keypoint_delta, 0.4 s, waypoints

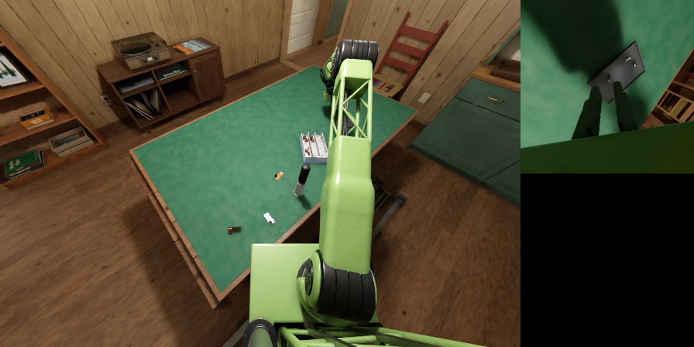R 494 725 1035, 40 90 -17, 90 -42 -10, 21. Base. Head 0 54. Camera 799, 0 81 59, 100 0 0

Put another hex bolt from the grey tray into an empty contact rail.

R508516497541480476533477516 B500500500
